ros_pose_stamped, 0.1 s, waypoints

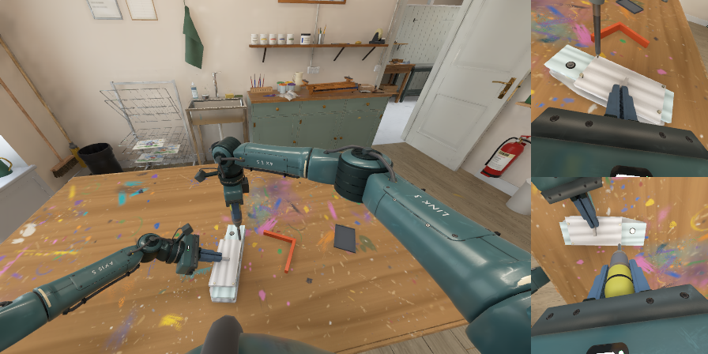R 534 2 968, 1 0 -100, 100 3 1, 34. L 477 80 818, 4 -83 -56, -100 -5 -1, 3. Base. Camera 114 -16 1403, 79 -14 -60, -18 -98 0
right_pose: {position: {x: 0.5345, y: 0.0017, z: 0.9682}, orientation: {x: 0.696, y: 0.718, z: 0.001, w: 0.003}}
right_gripper: {position: 0.0339}
left_pose: {position: {x: 0.4773, y: 0.0797, z: 0.8176}, orientation: {x: 0.638, y: -0.610, z: 0.342, w: 0.322}}
left_gripper: {position: 0.0026}
base: {forward: 0.0000, left: 0.0000, turn_left: 0.000}

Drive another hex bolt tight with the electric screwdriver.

right_pose: {position: {x: 0.5371, y: 0.0030, z: 0.9580}, orientation: {x: 0.699, y: 0.716, z: 0.004, w: 0.003}}
right_gripper: {position: 0.0000}
left_pose: {position: {x: 0.4753, y: 0.0813, z: 0.8099}, orientation: {x: 0.643, y: -0.610, z: 0.332, w: 0.322}}
left_gripper: {position: 0.0063}
base: {forward: 0.0000, left: -0.0006, turn_left: 0.000}
